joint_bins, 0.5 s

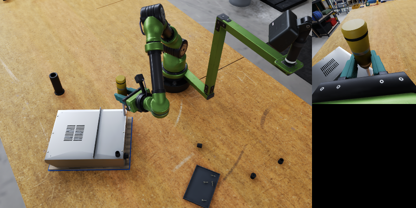R joints -22 32 32 104 -110 137 -82, 331 109 201, 19 -90 -39, -98 -20 -1, 36. Camera 634 804 997, -36 -55 -75, -83 56 -1

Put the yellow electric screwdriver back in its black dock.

125 116 122 125 128 131 111 1
